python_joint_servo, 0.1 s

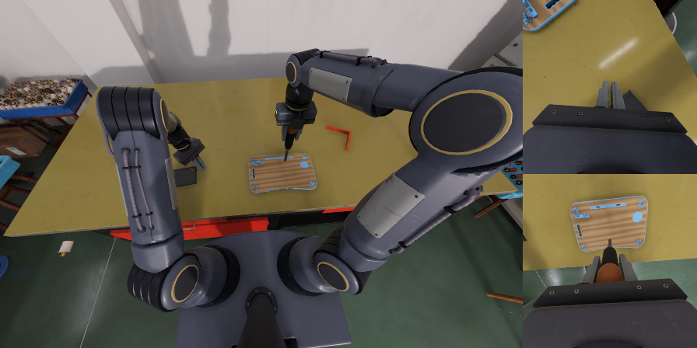R joints -34 21 -19 93 -13 73 21, 442 -140 275, 1 1 -100, 0 -100 -1, 34. L joints -18 51 -42 88 28 66 23, 475 214 77, -23 -28 -93, -77 64 -1, 4. Torso joints 480. Base. Camera 41 -6 718, 51 -5 -86, -9 -100 0
right.servo_j([-0.602, 0.363, -0.337, 1.630, -0.226, 1.266, 0.359])
right.gripper.move(0.034)
left.servo_j([-0.321, 0.890, -0.732, 1.532, 0.481, 1.149, 0.394])
left.gripper.move(0.004)
torso.move(0.480)
base.move(0.000, 0.000, 0.000)

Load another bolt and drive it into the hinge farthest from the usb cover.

right.servo_j([-0.601, 0.363, -0.336, 1.628, -0.226, 1.269, 0.358])
right.gripper.move(0.024)
left.servo_j([-0.275, 0.862, -0.766, 1.536, 0.391, 1.070, 0.271])
left.gripper.move(0.007)
